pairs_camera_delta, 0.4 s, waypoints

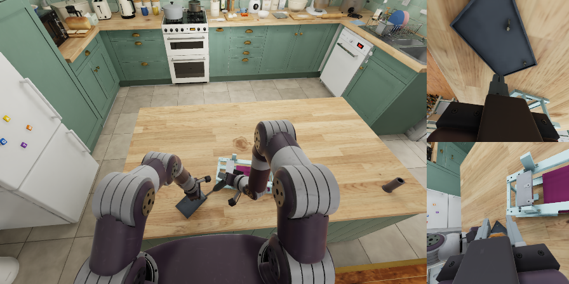R 52 162 870, -47 -5 88, 83 30 46, 35. L -60 285 951, 34 59 73, -8 -76 65, 1. Base. Camera 955, 0 -64 -76

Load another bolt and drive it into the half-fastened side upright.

R: position x=+1 y=-3 z=-3 rotation rx=+0.0 ry=-0.3 rz=+0.4 grip=-10 | L: position x=+1 y=-2 z=-1 rotation rx=+0.1 ry=+0.3 rz=-0.3 grip=-1 | base forward=+0 left=+0 turn_left=+0.0
